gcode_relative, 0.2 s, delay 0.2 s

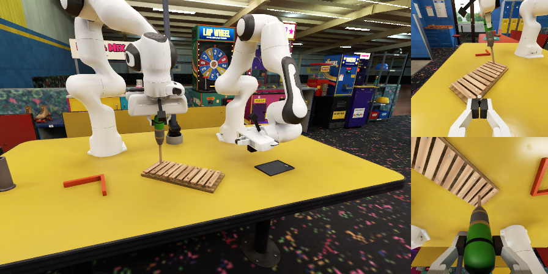R 415 -117 228, -24 0 -97, 0 -100 0, 36. L 452 193 134, 0 -99 -11, -100 0 0, 2. Camera 1154 -175 401, -91 29 -30, 30 95 1

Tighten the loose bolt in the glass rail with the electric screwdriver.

T1 G91 G1 X-3.9 Y-5.5 Z-1.8 A-0.1 B-2.3 C-0.1 S0.1
T2 G91 G1 X-0.4 Y-1.0 Z0.0 A0.0 B0.0 C0.0 S0.0
